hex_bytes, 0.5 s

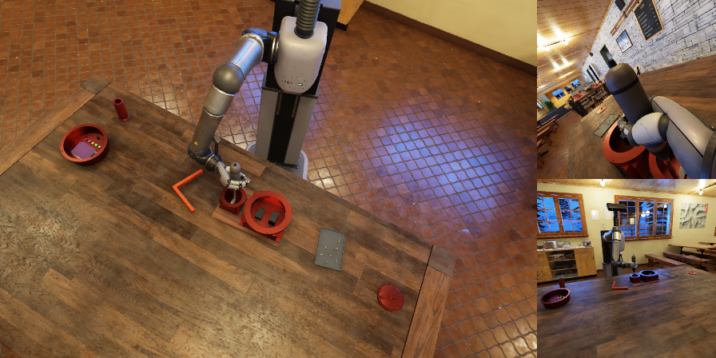R 28 1004 606, 98 19 3, 2 2 -100, 0, tips 14 44 99, 17 48 104, 3 41 101, -10 44 102. Base. Camera 1168, 9 85 52, 100 -10 0

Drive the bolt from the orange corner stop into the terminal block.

7FB803800800800800FFF800800800800800800800800800800800800800800800
